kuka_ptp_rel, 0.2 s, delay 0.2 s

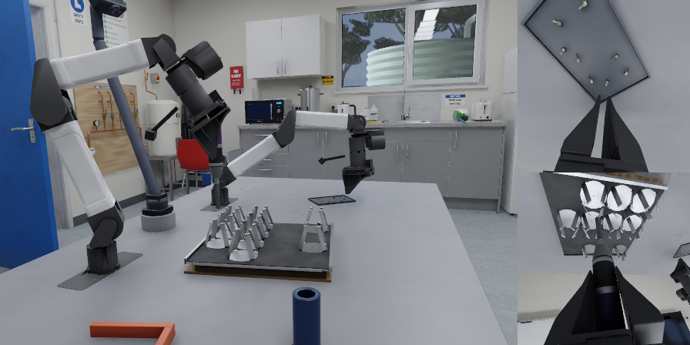R joints 37 -19 95 72 95 7, 267 -155 244, 48 26 -84, -47 88 0, 33. L joints -18 57 38 81 87 -30, 501 457 38, 7 -3 -100, 21 98 -2, 10. Camera 672 -941 344, -34 93 -16, 94 34 -3

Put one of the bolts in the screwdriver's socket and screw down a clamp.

R: GRIP(22.9)
L: PTP_REL {A1 0.00, A2 -0.02, A3 0.01, A4 -0.16, A5 0.04, A6 -0.27}
